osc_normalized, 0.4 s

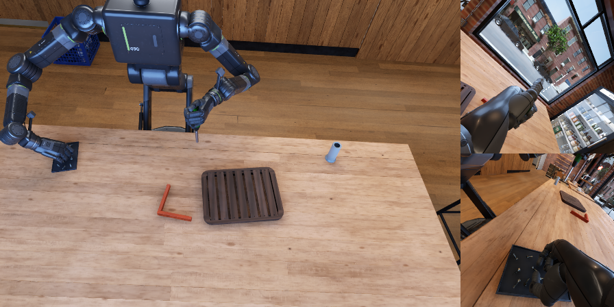R 410 -327 766, -21 1 -98, 5 100 0, 3, tips 18 33 106, 19 61 108, 6 43 74, -10 40 66, -21 39 60. L 420 176 1072, 25 -97 0, -97 -25 0, 0, tips 66 -94 79, 22 -43 78, 5 -41 77, -12 -39 75, -29 -50 79. Base. Camera 1212 330 1881, -61 3 -79, -2 100 6

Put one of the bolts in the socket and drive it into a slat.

[-0.008, 0.004, -0.066, 0.000, 0.000, 0.000, 0.92, 0.000, 0.000, 0.000, 0.000, 0.000, 0.000, 0.000, 0.000, 0.000, 0.000, 0.000, 0.000, 0.000, 0.000, 0.000, -0.004, 0.002, 0.001, 0.000, 0.000, 0.000, 1.00, 0.000, 0.000, 0.000, 0.000, 0.000, 0.000, 0.000, 0.000, 0.000, 0.000, 0.000, 0.000, 0.000, 0.000, 0.000, 0.000, 0.000, 0.000]
